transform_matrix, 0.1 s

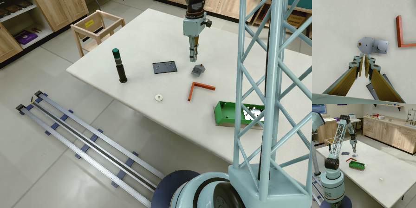R 804 10 59, -13 -17 -98, -88 48 3, 6. Base. Head 2 57. Camera 50 214 663, 55 2 -84, 4 -100 0
matrix: -0.461 -0.878 -0.130 0.804 -0.862 0.478 -0.170 0.010 0.211 0.034 -0.977 0.059; gripper: 0.006
base: 0.000 0.000 0.000
head: 0.043 0.989

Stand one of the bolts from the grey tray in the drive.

matrix: -0.479 -0.869 -0.123 0.802 -0.844 0.494 -0.210 0.001 0.243 0.003 -0.970 0.041; gripper: 0.007
